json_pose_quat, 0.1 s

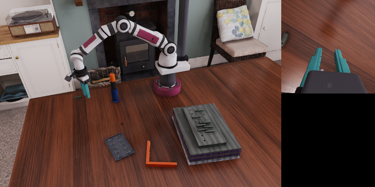R 26 -495 848, -1 2 -100, 88 47 0, 25. Camera 1127 -416 1604, -79 17 -59, 25 97 -5
{"arm": {"position": [0.026, -0.495, 0.848], "rotation": [0.009, -0.514, -0.858, -0.004], "gripper": 0.025}}

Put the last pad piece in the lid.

{"arm": {"position": [-0.021, -0.518, 0.835], "rotation": [0.003, -0.590, -0.807, 0.004], "gripper": 0.022}}
